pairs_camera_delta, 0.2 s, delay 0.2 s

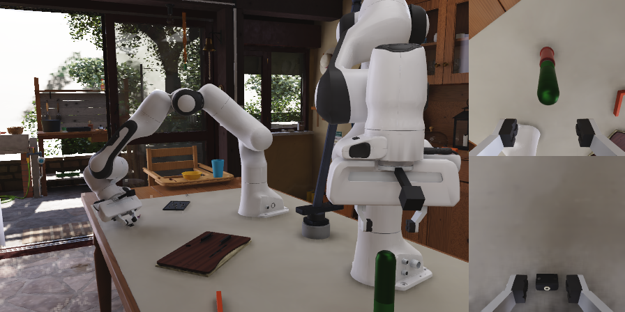R -414 255 1587, 65 71 -27, -49 13 -86, 38. L 252 111 654, 0 99 14, -100 -1 8, 58. Camera 487, -1 -99 -14

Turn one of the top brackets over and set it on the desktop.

R: position x=+1 y=+3 z=-1 rotation rx=+0.0 ry=+0.0 rz=+0.1
